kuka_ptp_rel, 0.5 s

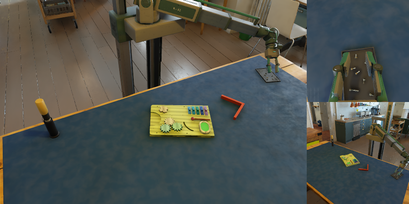R joints -59 75 172 171 -50 -76 -82, 601 590 59, 67 -32 -67, -43 -90 0, 33. Torso joints 693. Base. Camera 1313 -603 872, -66 33 -67, 45 89 0

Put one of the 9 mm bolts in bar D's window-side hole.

PTP_REL {A1 -0.91, A2 -3.09, A3 13.9, A4 13.9, A5 -9.30, A6 -3.58, A7 6.39}
GRIP(23.3)
